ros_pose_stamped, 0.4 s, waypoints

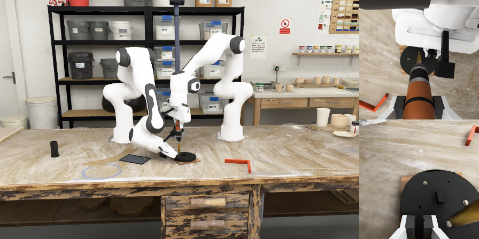R 415 -38 36, -25 85 -47, 96 28 0, 10. L 449 -22 205, 0 0 -100, -91 -41 0, 32. Camera 2013 -113 618, -97 6 -24, 6 100 0
right_pose: {position: {x: 0.4145, y: -0.0381, z: 0.0358}, orientation: {x: -0.512, y: -0.686, z: -0.310, w: 0.413}}
right_gripper: {position: 0.0097}
left_pose: {position: {x: 0.4492, y: -0.0219, z: 0.2046}, orientation: {x: -0.840, y: 0.543, z: 0.000, w: 0.002}}
left_gripper: {position: 0.0317}

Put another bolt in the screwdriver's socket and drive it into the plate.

right_pose: {position: {x: 0.4172, y: -0.0553, z: 0.0635}, orientation: {x: -0.517, y: -0.697, z: -0.298, w: 0.396}}
right_gripper: {position: 0.0099}
left_pose: {position: {x: 0.4474, y: -0.0141, z: 0.2390}, orientation: {x: -0.840, y: 0.543, z: -0.001, w: 0.002}}
left_gripper: {position: 0.0000}
